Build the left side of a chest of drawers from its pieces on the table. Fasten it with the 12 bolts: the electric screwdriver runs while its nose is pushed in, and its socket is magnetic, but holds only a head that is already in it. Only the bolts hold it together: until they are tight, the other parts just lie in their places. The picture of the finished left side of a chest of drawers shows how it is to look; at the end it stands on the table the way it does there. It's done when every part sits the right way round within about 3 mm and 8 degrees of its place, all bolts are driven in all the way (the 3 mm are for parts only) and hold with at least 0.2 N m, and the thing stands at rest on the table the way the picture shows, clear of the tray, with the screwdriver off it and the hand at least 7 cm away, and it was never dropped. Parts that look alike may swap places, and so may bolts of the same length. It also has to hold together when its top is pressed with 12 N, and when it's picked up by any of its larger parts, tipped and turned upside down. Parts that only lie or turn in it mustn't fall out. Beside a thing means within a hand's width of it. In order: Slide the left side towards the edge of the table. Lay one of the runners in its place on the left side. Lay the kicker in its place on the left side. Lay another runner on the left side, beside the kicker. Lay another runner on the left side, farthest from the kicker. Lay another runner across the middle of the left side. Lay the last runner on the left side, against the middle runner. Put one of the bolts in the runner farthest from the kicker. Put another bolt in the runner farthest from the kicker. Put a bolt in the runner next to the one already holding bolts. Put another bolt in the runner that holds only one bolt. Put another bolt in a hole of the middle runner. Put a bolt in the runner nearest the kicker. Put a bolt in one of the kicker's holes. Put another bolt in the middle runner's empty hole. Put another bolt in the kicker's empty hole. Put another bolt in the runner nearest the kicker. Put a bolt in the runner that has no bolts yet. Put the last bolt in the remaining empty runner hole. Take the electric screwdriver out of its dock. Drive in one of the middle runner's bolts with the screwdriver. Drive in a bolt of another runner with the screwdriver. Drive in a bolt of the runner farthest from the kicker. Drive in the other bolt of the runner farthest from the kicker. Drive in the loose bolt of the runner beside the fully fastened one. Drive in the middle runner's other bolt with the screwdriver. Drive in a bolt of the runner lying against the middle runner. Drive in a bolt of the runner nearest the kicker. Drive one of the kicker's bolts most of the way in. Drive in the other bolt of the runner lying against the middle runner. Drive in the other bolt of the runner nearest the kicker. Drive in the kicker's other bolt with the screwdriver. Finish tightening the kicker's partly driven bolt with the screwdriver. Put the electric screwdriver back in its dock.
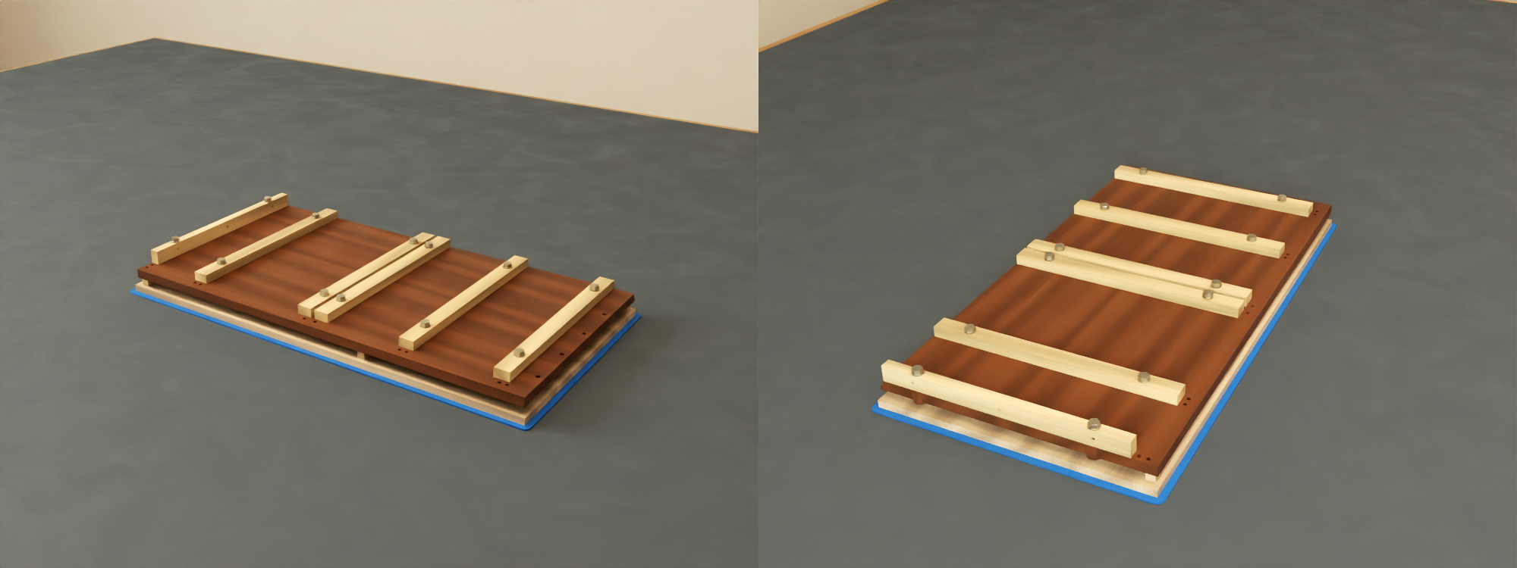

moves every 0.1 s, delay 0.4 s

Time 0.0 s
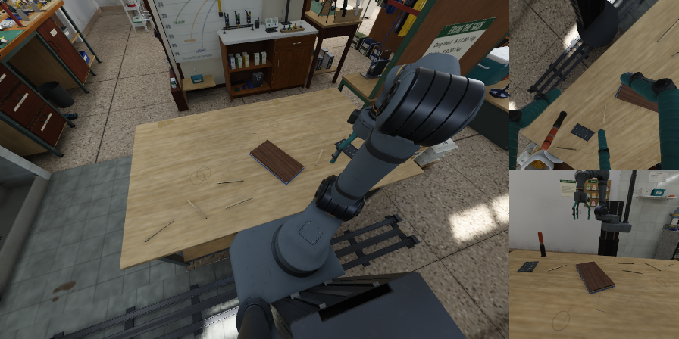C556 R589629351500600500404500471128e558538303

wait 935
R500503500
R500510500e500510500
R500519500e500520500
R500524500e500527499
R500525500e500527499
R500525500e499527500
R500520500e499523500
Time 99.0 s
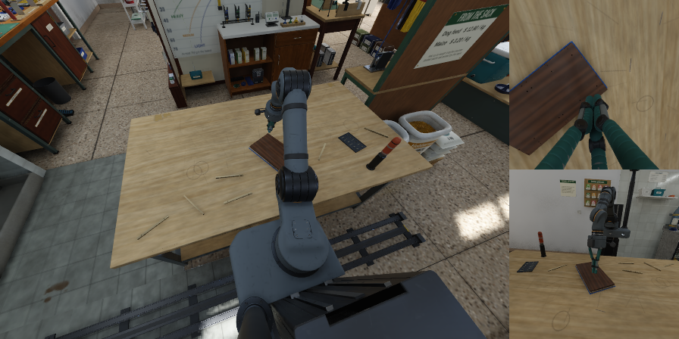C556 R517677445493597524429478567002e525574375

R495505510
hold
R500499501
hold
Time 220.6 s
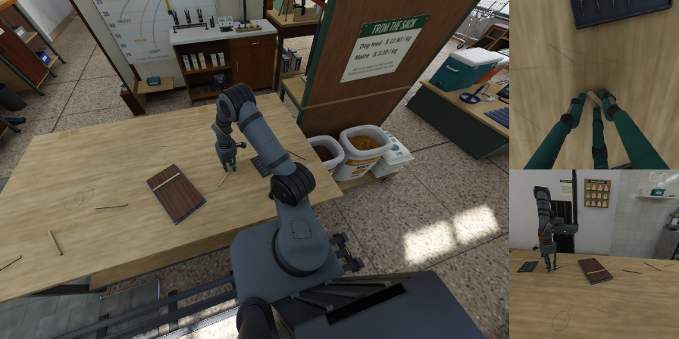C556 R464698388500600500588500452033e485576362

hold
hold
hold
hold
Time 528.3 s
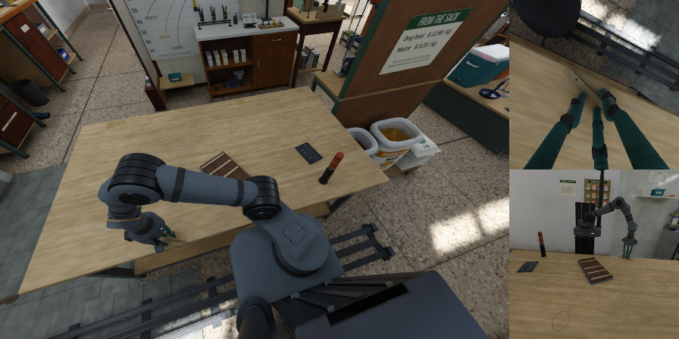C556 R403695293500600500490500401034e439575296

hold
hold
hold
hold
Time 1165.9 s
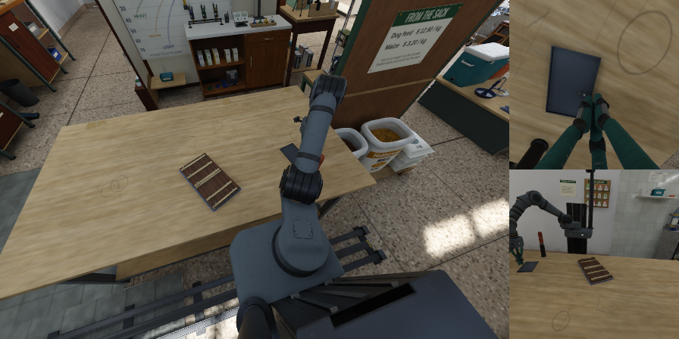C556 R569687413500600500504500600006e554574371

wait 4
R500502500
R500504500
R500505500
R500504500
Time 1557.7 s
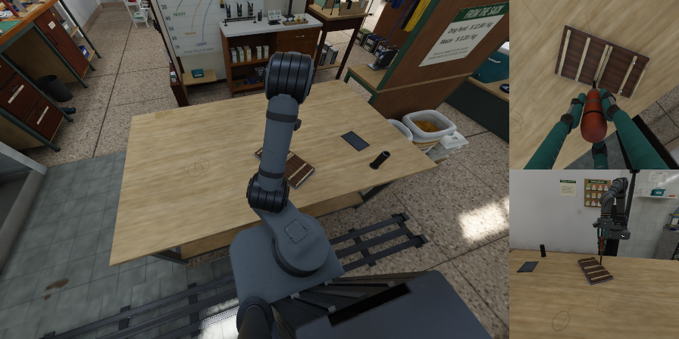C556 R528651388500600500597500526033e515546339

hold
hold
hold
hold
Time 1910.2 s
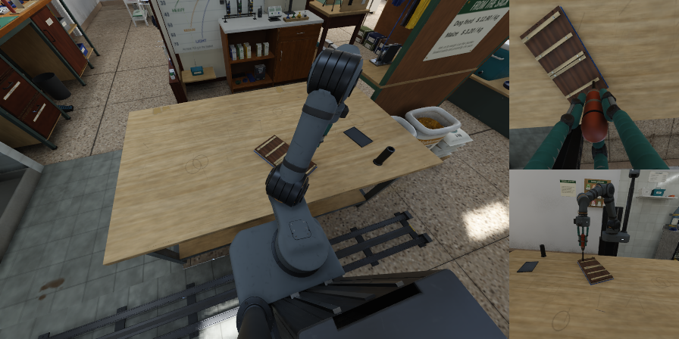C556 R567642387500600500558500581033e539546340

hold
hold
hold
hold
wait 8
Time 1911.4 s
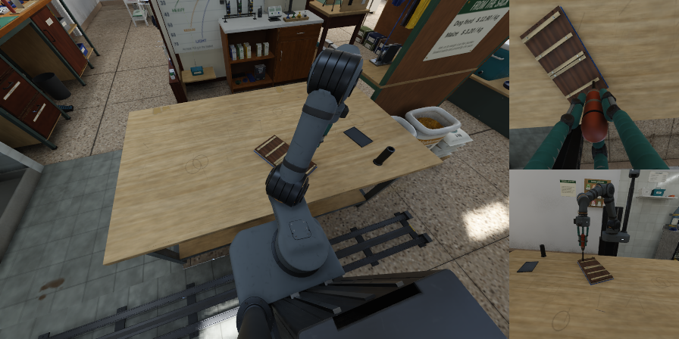C556 R567642387500600500558500581033e539546340

hold
R500502500
R500506500
R500509499
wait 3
R500504500
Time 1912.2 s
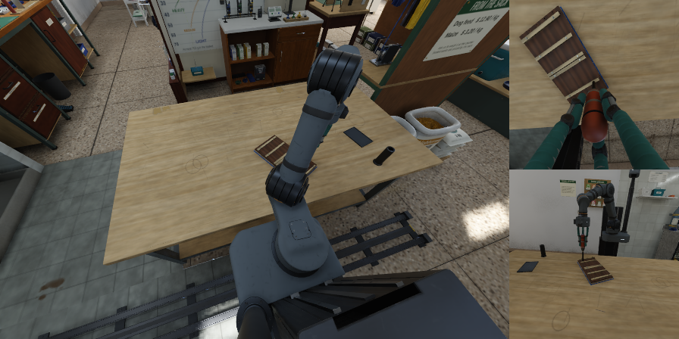C556 R567643387500600501558500581033e539546341

hold
hold
R499505499
hold
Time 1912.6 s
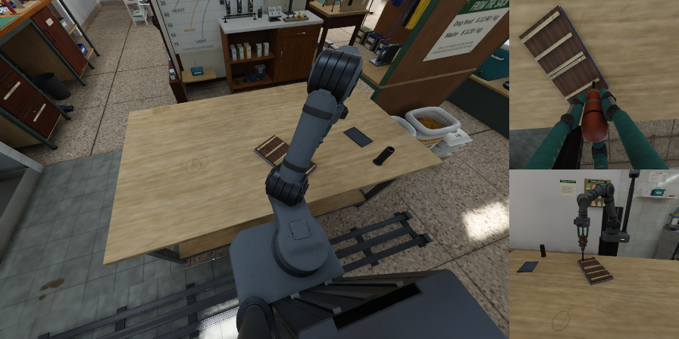C556 R567643387499600500558500581033e539546341

hold
R500504500
hold
hold
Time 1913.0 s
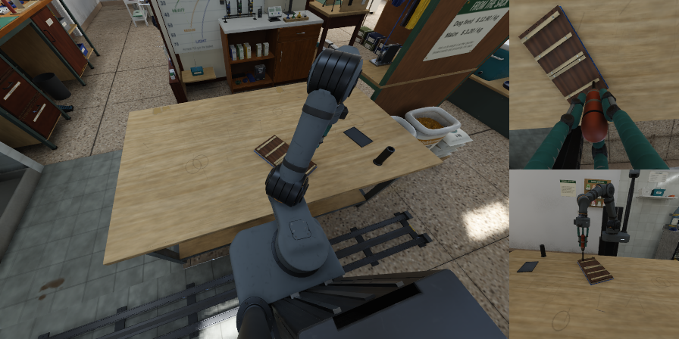C556 R567643387500600501558500581033e539546341

R500505499
hold
hold
hold
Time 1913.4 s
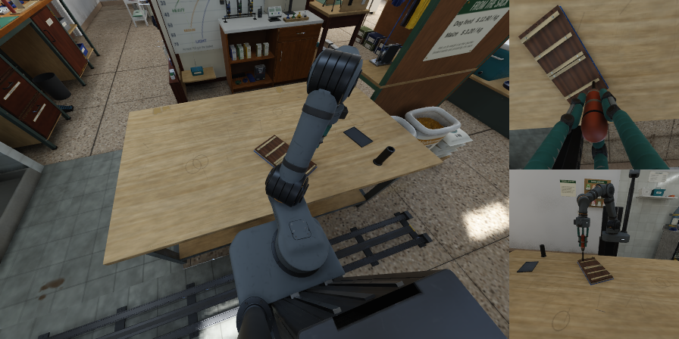C556 R567643387500600500558500581033e539546341

hold
hold
hold
R500505500
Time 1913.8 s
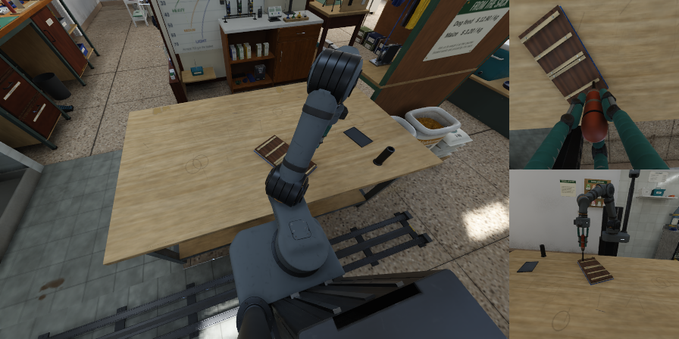C556 R567644387499600500558500581033e539546341

hold
hold
hold
hold
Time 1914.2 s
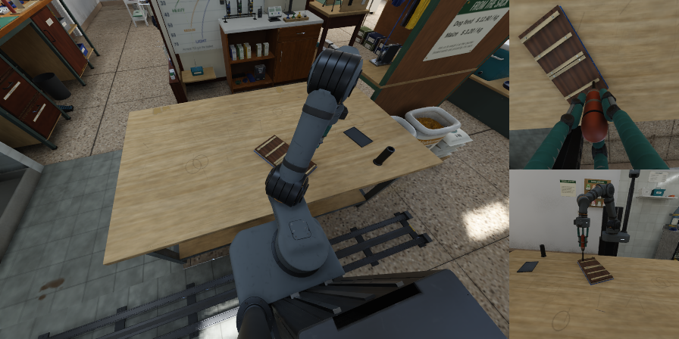C556 R567644387499600500558500581033e539546341

hold
hold
hold
R500505499
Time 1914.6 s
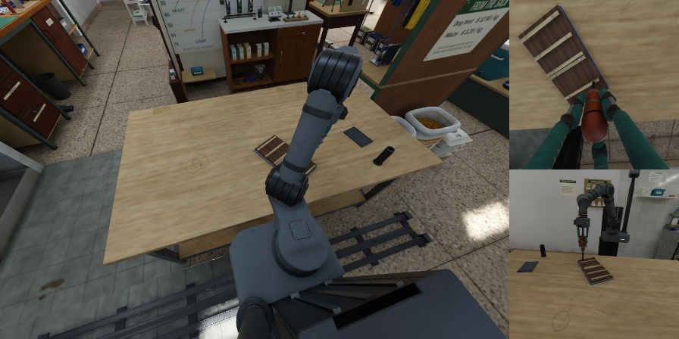C556 R567644387499600500558500581033e539547341

hold
hold
hold
hold
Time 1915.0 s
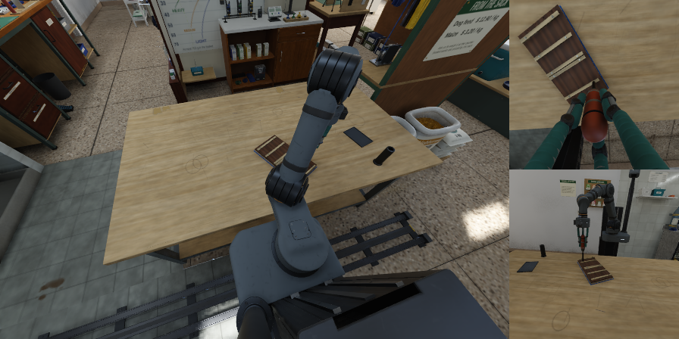C556 R567644387499600500558500581033e539547341

hold
hold
hold
hold
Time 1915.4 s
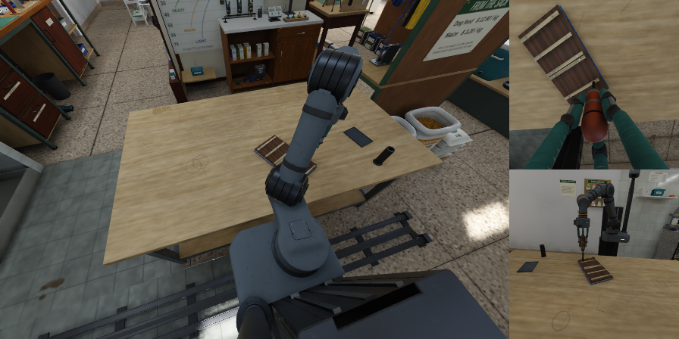C556 R567644387499600500558500581033e539547341

hold
hold
R500505500
hold
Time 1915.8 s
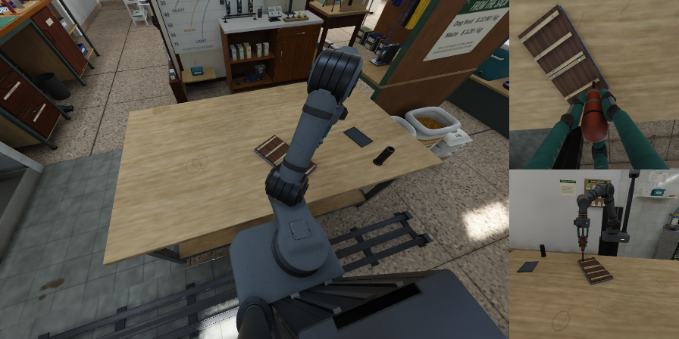C556 R567644387499600500558500581033e539547341

hold
R500504499
hold
hold
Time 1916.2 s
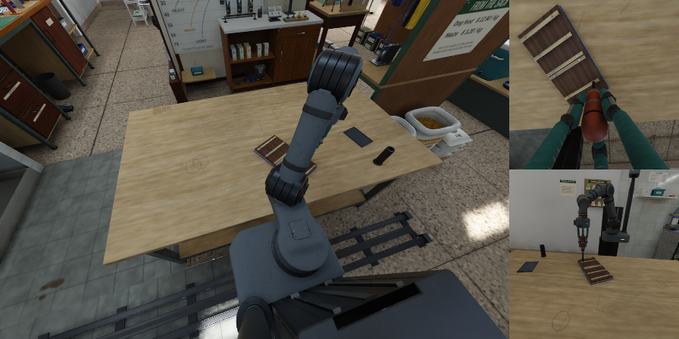C556 R567644387499600500558500581033e540547341

hold
hold
hold
R500504500
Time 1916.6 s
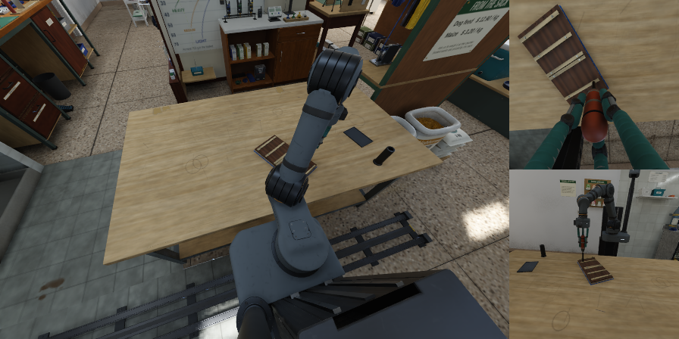C556 R567644387499600501558500581033e539547341

hold
hold
R500504499
hold
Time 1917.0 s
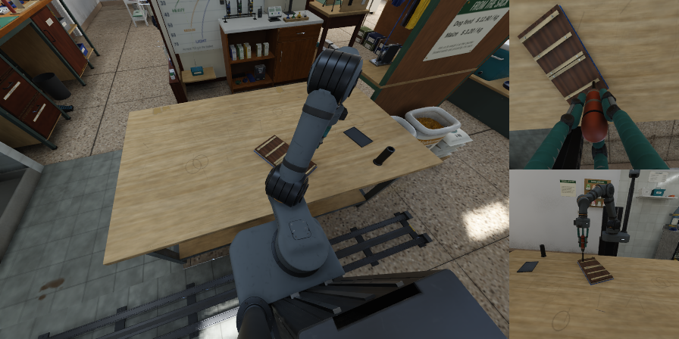C556 R567644387499600500558500581033e539547341

R500504499
hold
hold
R500504500
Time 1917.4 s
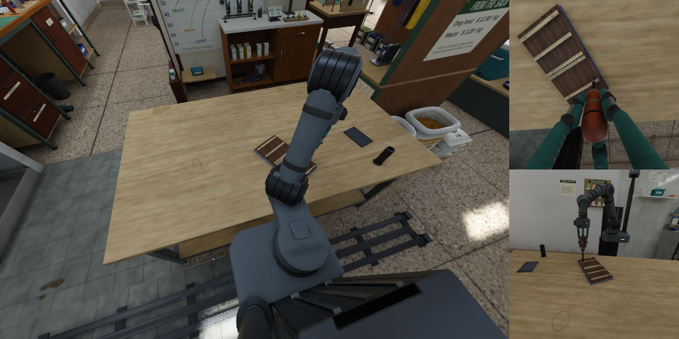C556 R567645387499600501558500581033e539547341

hold
hold
R500505499
hold
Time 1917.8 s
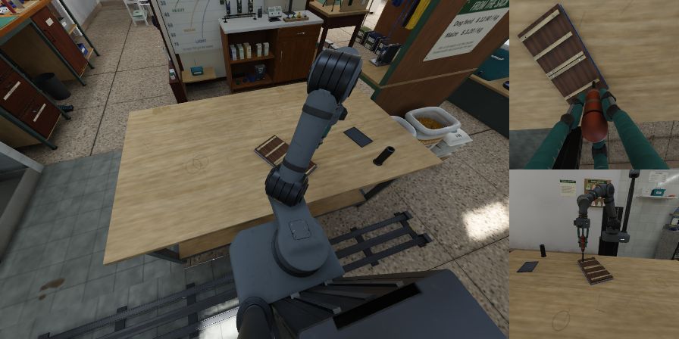C556 R567645387499600500558500581033e539547341

R500504499
R500504500
hold
hold
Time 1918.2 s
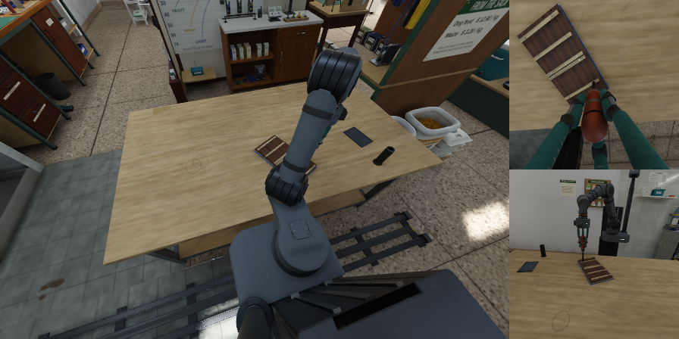C556 R567645387500600501558500581033e539547341

hold
hold
hold
hold
hold
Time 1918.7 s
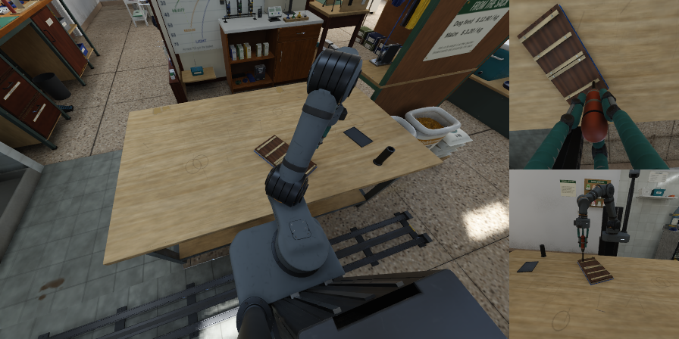C556 R567645387500600500558500581033e539547341

hold
hold
hold
hold
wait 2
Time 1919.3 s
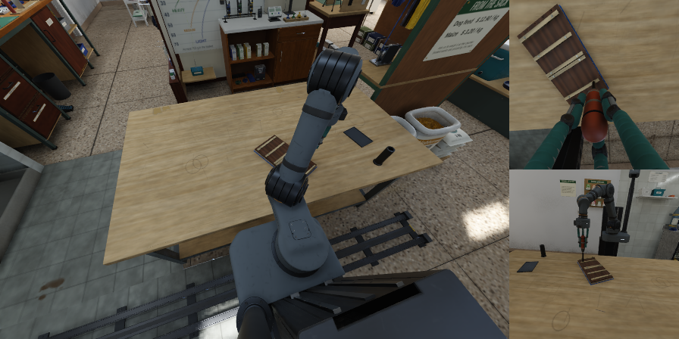C556 R567645387500600500558500581033e539547341

hold
hold
hold
hold
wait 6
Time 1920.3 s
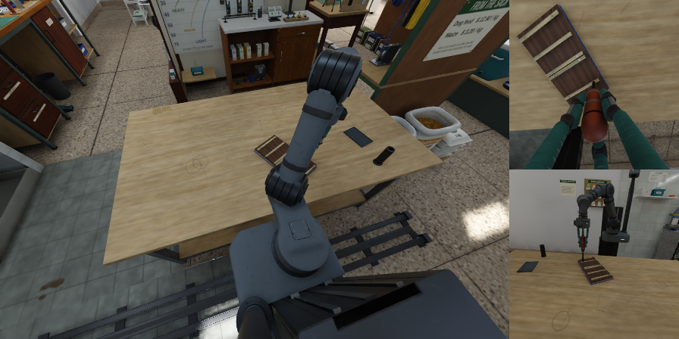C556 R567645387500600500558500581033e539547341

hold
hold
hold
hold
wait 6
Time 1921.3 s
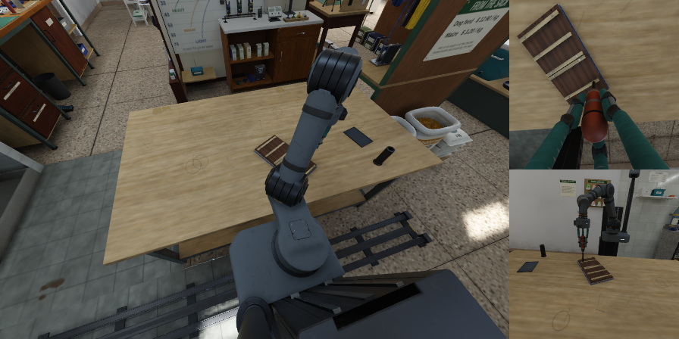C556 R567645387500600500558500581033e539547341

hold
hold
hold
hold
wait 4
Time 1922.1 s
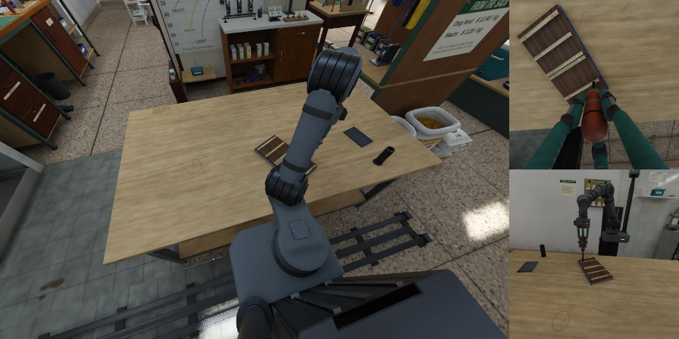C556 R567645387500600500558500581033e539547341

hold
hold
hold
hold
hold
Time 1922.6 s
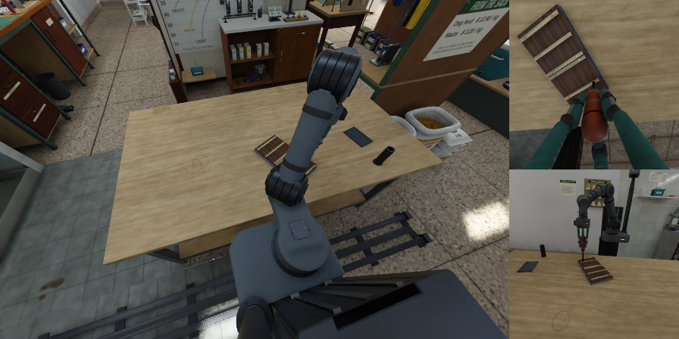C556 R567645387500600500558500581033e539547341

hold
hold
hold
hold
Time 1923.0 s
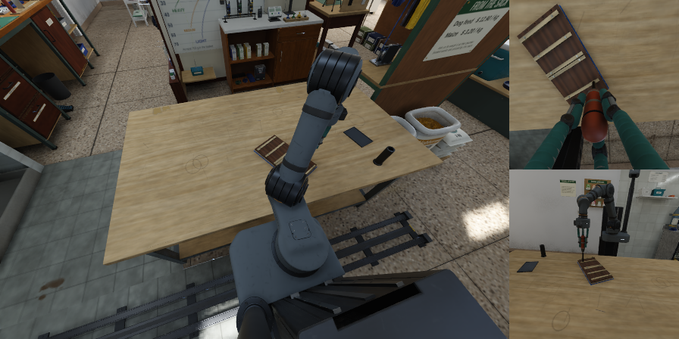C556 R567645387500600500558500581033e539547341

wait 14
R500502500
R500501500
R500500500
R500500499
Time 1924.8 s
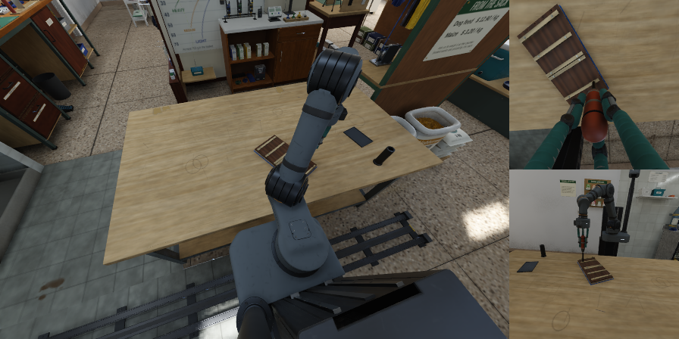C556 R567645387500600500558500581033e539547341

R500499499
R500498499
R500497500
R500495499
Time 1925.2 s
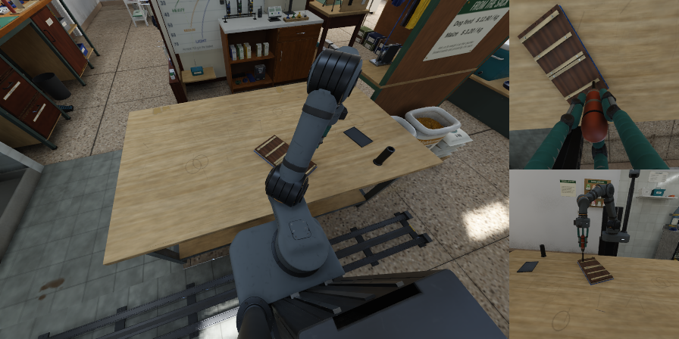C556 R567644387500600500558500581033e539547341

R501490498
R502487496500502500500
R504487490500508500500
R507489483500514500500
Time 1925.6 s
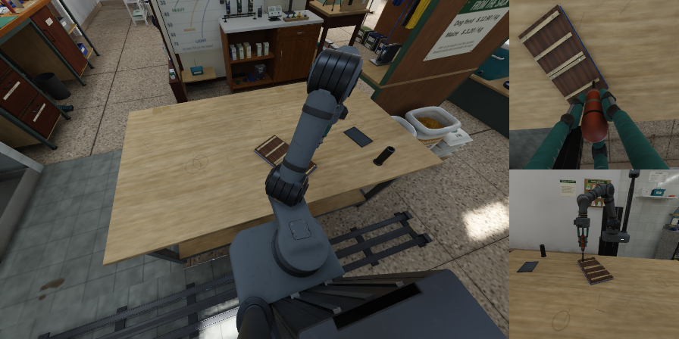C556 R567643387499600500558500581033e539546340

R509491480500518500500
R509493480500518499500
R507497485499514499500
R504499489499509500500
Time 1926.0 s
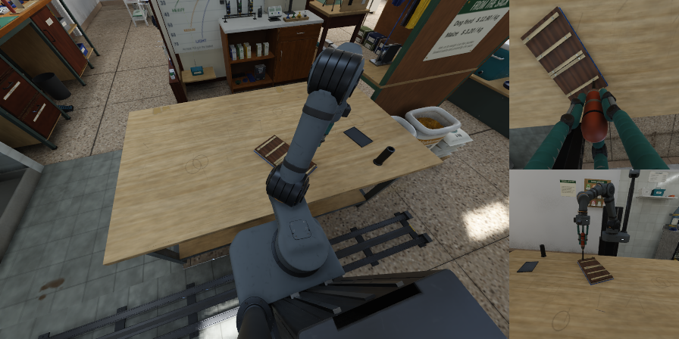C556 R568639384500600500564500576033e538544336

hold
R501499498500501500500
hold
hold
